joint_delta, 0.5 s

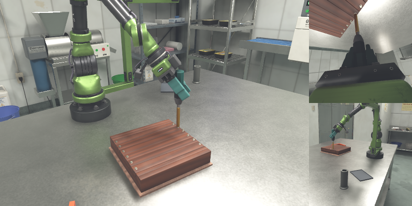R joints 11 4 24 126 39 25 -72, 401 154 178, 48 40 -78, -64 77 0, 33. Camera 847 -312 432, -72 56 -41, 62 78 -2

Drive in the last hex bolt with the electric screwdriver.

R499495496490477515516468
